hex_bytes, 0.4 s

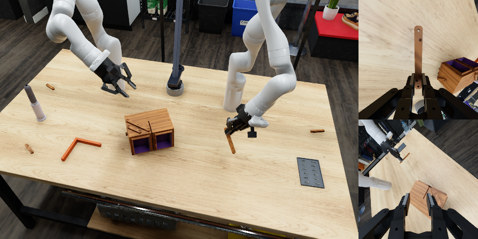R -192 691 861, 68 72 -15, -61 43 -66, 35. L 229 889 831, -46 88 10, -86 -42 -29, 13. Camera 1046, 1 70 71, 100 -1 0

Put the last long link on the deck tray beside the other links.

6AC6F7656B3CB41A2899C61EB9379E506703C19FEC
